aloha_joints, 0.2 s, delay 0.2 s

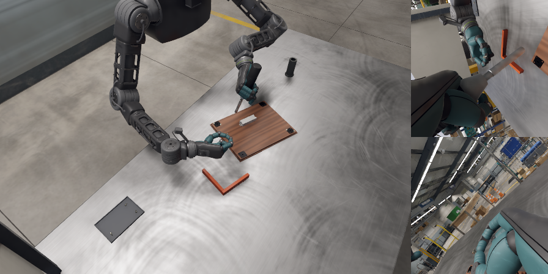R joints -1 24 8 92 108 -61 3, 516 -237 145, -2 100 -9, 100 3 1, 0, tips 18 40 106, 20 52 107, 7 45 63, -11 43 55. L joints 52 21 -71 114 8 -59 -29, 533 -92 238, 92 4 -39, 1 99 13, 0, tips 37 -65 102, 20 -35 72, 6 -34 71, -9 -30 68. Torso joints 332. Base. Camera 936 -801 962, -45 47 -76, 72 69 0
[0.905, 0.366, -1.244, 1.998, 0.143, -1.031, -0.501, 0.00, 0.037, -0.065, 0.102, 0.020, -0.035, 0.072, 0.006, -0.034, 0.071, -0.009, -0.030, 0.068, -0.011, 0.417, 0.133, 1.598, 1.878, -1.066, 0.047, 0.00, 0.018, 0.040, 0.106, 0.020, 0.052, 0.107, 0.007, 0.045, 0.063, -0.011, 0.043, 0.055, 0.332, 0.000, 0.000, 0.000]

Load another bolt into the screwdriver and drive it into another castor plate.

[1.033, 0.302, -1.214, 1.923, 0.148, -1.230, -0.560, 0.00, 0.034, -0.072, 0.098, 0.021, -0.044, 0.057, 0.006, -0.044, 0.053, -0.010, -0.042, 0.049, 0.186, 0.267, -0.019, 1.396, 1.958, -1.182, 0.037, 0.00, 0.019, 0.043, 0.105, 0.020, 0.048, 0.105, 0.007, 0.044, 0.064, -0.011, 0.043, 0.055, 0.332, 0.000, 0.000, 0.000]
